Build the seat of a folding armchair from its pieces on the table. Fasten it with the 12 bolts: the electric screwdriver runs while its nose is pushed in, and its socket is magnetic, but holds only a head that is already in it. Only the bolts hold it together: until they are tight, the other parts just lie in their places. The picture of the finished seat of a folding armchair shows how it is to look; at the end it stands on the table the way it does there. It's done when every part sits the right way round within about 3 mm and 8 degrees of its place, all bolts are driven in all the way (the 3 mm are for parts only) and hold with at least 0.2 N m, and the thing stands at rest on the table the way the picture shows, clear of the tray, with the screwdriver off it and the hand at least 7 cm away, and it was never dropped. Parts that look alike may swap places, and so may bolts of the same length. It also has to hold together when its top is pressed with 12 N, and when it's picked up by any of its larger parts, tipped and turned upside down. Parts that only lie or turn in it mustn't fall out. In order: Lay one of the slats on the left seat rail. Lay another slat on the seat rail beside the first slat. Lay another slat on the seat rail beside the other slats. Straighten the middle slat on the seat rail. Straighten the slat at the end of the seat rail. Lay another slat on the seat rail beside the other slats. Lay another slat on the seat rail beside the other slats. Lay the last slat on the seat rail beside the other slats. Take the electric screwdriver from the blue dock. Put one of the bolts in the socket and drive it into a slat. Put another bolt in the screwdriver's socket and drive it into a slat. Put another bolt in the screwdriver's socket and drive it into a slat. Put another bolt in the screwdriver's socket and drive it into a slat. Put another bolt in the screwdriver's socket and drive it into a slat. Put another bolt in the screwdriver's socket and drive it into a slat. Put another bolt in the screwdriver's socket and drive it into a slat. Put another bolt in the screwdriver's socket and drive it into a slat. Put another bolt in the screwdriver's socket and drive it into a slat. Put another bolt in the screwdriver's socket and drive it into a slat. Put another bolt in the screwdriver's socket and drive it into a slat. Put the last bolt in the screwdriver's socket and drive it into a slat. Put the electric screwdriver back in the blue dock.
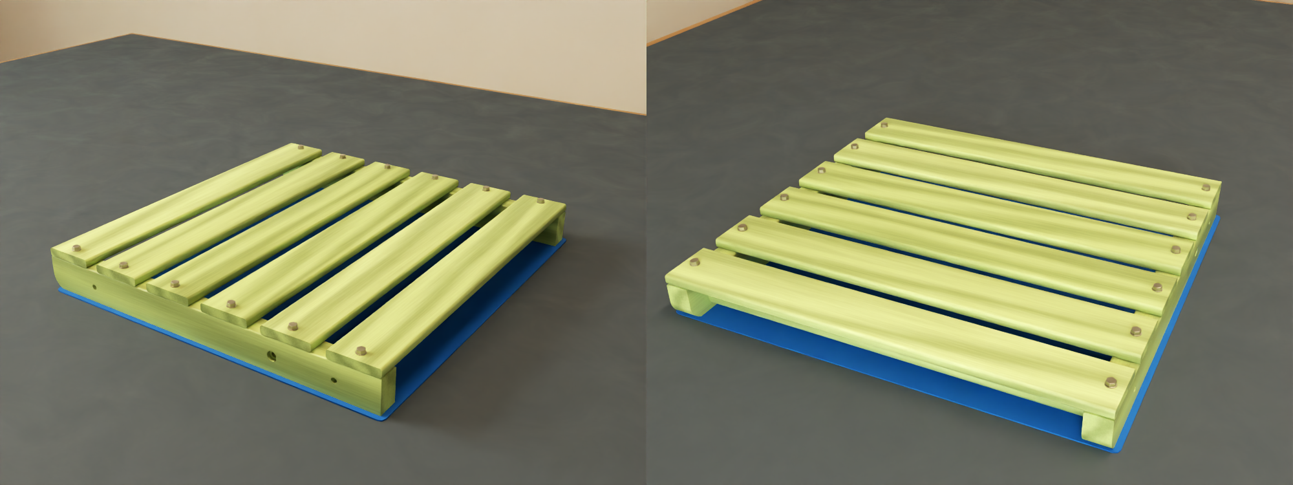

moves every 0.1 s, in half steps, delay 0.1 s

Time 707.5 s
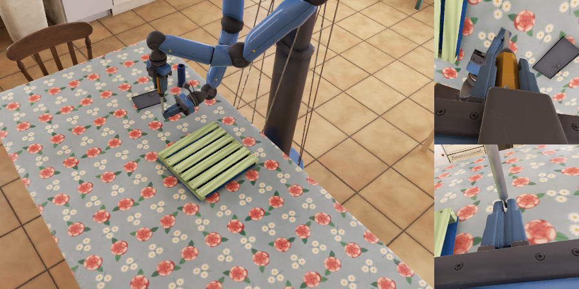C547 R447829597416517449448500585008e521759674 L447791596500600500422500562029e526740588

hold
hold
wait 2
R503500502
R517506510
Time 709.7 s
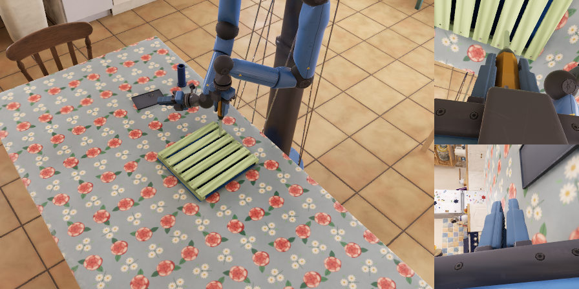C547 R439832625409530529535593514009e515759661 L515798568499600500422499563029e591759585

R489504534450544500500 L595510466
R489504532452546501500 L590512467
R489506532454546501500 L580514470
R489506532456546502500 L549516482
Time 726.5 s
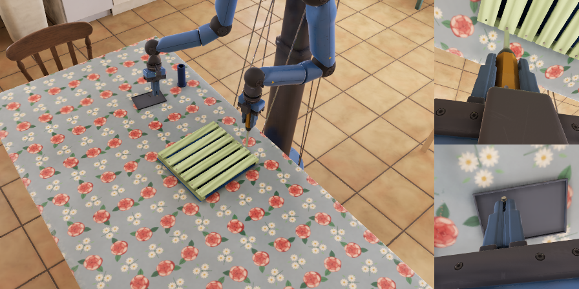C547 R434839639499594465410484459002e511759669 L538803560500600500422500563029e608755596

R527484420440536493500
R529482422439536492500
R526480425439536492500
R525480426442536491500
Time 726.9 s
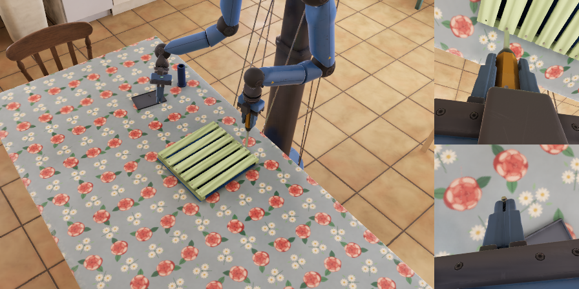C547 R441836622490570429402479494002e518760670 L537803560500600500422500563029e608755596

R524478428442536491500
R520476430442536491500
R519480437448534493500
R519484447455528494500
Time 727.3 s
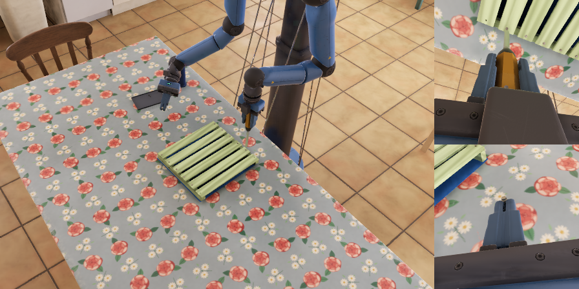C547 R445831608474539412403489523002e522759670 L538803560500600500422500563029e608755596

R512490461468520496500
R500496473484512498500
R498500483493506500500
R499502492
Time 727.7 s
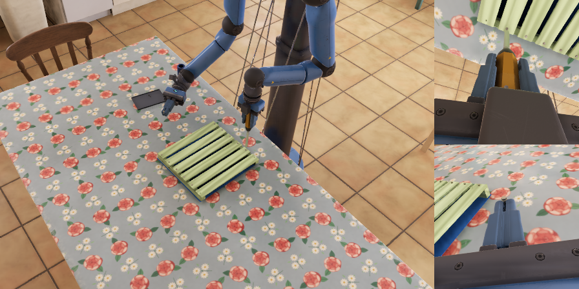C547 R447829598460518410408499540002e520760670 L538803560500600500422500563029e608755596

hold
R500500497
hold
hold
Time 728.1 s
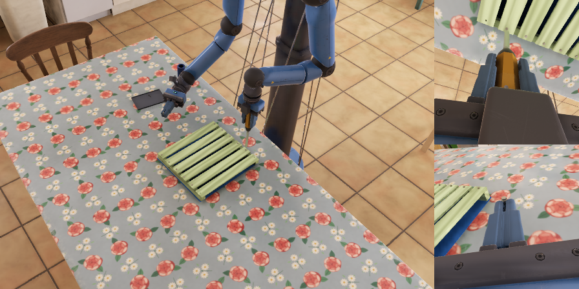C547 R447829597460517410409500541002e519760670 L538803560500600500422500563029e608755596

R498500499
hold
hold
hold
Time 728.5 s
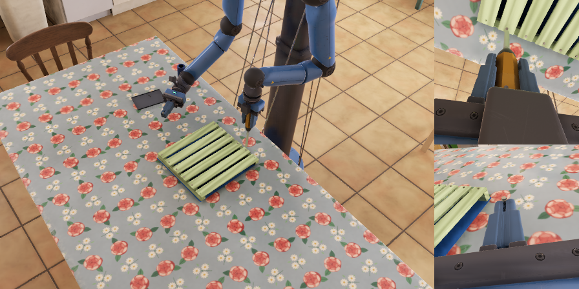C547 R447829597460517410409500541002e519760670 L537803560500600500422500563029e608755596

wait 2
L490496503
L470494510
L446490519
R500500500 L423486530
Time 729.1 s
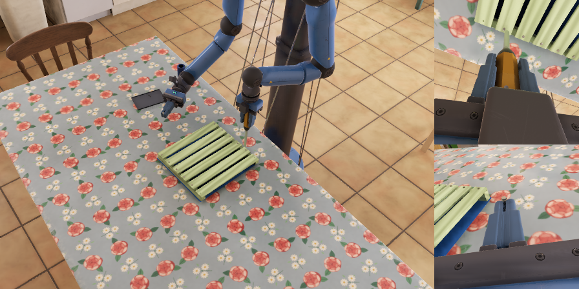C547 R447829597460517410409499541002e519760670 L533802561500600499422500562029e604756591

L408484536
L404482538
L404480538
L405478537
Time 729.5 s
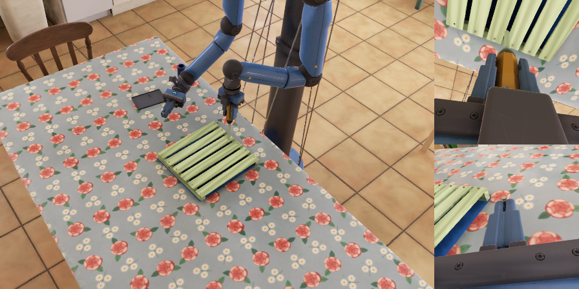C547 R447829596460518410409500541002e519760670 L516800568500600499422501563029e592759585

L405478537
L406482535
L408482533
L409480535
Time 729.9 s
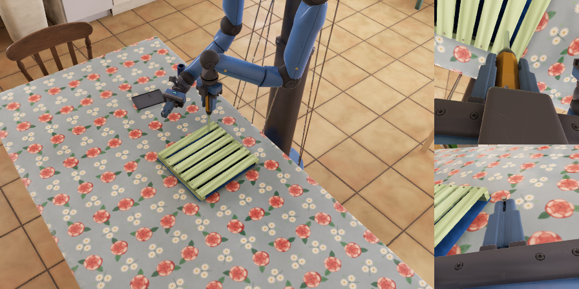C547 R447829597460518410409500541002e519760670 L495796576500600499422501562029e571759582

L407480538
L406480539
L406478539
L406478539
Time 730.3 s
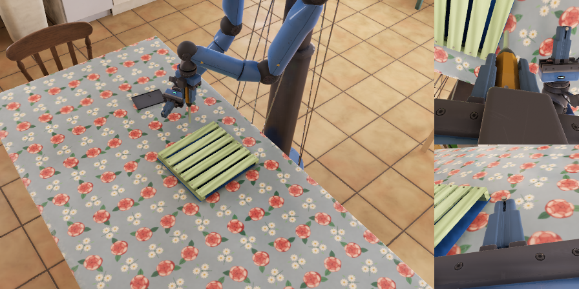C547 R447829597460518410409500541002e519760670 L471791585500600499422501562029e546752584

L406480539
L411482536
L427488528
L455496516
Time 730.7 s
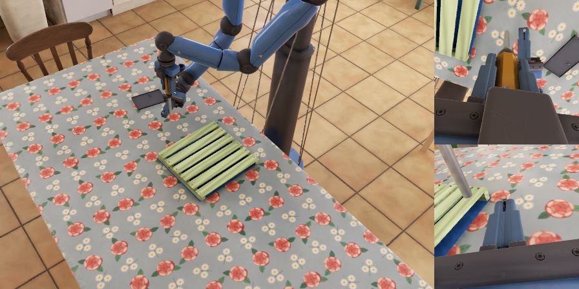C547 R447829597460518410409500541002e519760670 L451788594500600500422501562029e528741587

L481502508
L493502502
L497500500
L500500500
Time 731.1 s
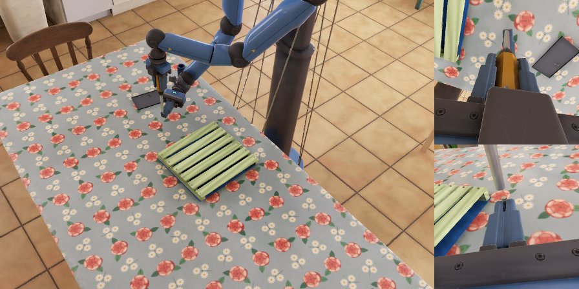C547 R447829597460517410409500541002e519760670 L447788596500600500422500563029e525740588

hold
hold
hold
hold
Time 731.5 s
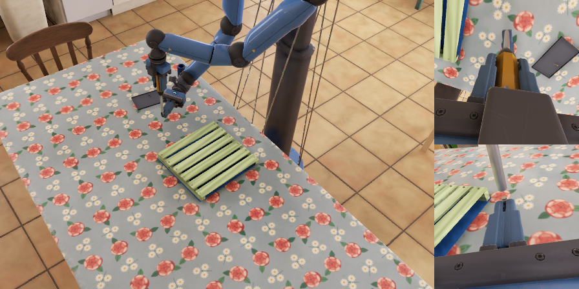C547 R447829597460517410409500541002e519760670 L446789596500600500422500563029e526740588

hold
hold
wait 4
L502502504
L504506505
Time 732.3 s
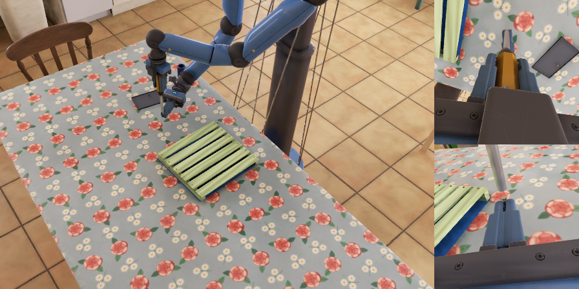C547 R447829597460517410409500541002e519760670 L447789596500600500422500562029e526740588

L504508505
L503504502
L502502501
L500502500
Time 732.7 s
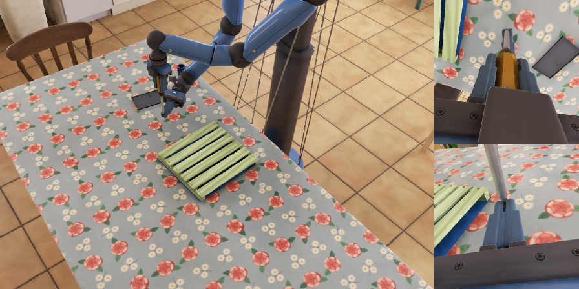C547 R447829597460517410409500541002e519760670 L447790596500600500422500563029e526740588

hold
L500498500500504500500
L500498500500516500500
L500500503500530500500
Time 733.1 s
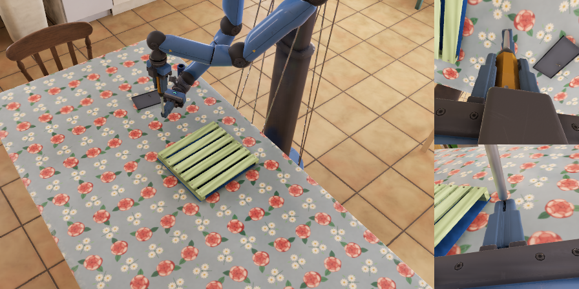C547 R447829597460517410409500541002e519760670 L447791596500600500425500567029e526740588

L499500502500536500500
L497498500501536498500
L498498499501536498500
R500498500 L501498498502536501500
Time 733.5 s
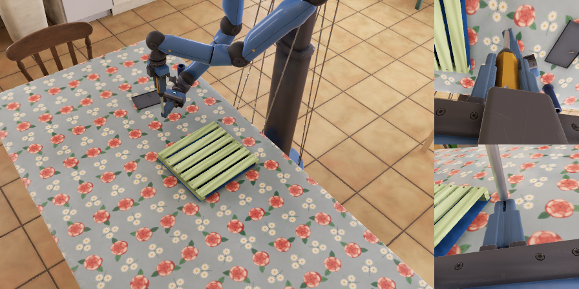C547 R447829597460517410409500541002e519760670 L447791596501600500447501585029e525739588

L503498500502536501500
L503500502500536500500
L502500504498536499500
L500500503500536500500
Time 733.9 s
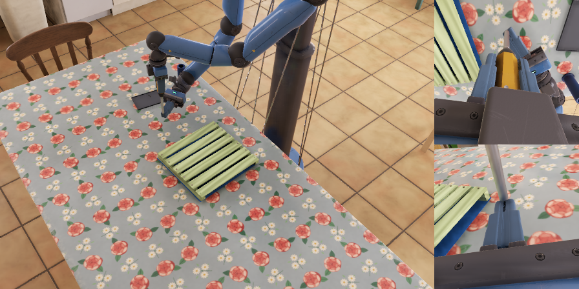C547 R447829597460518410409500541001e519760670 L447791596500600500469500595029e526740588

L500498500501536498500
L500498500500536500500
L501498498500536500500
L503496500500536500500
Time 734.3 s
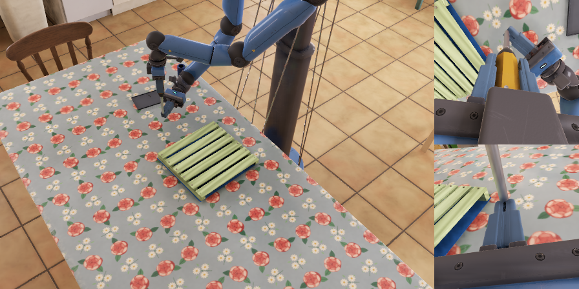C547 R447829597460518410409500541001e519760670 L447791597500600500500500600029e526740589

L503496500500536500500
L502498501498536499500
L502498501500536497500
L500498500500534497500
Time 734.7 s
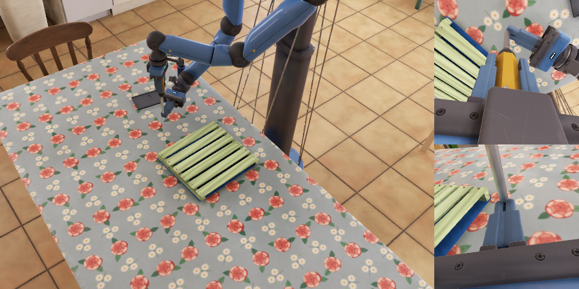C547 R447829597460517410409500541002e519760670 L447791597500600500528500596029e526740589

L500498500498534499500
L503498500498536499500
L503498500500536500500
L503498500500532500500
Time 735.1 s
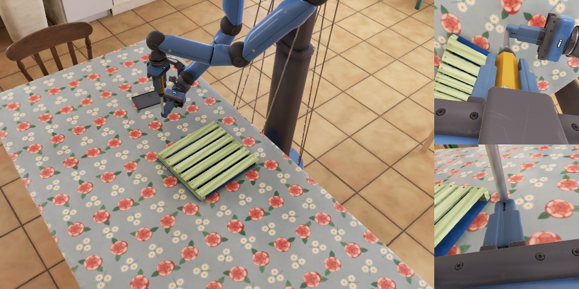C547 R447829597460518410409500541001e519760670 L447791597500600500553500585029e526740589

L502498501498520499500
hold
hold
hold
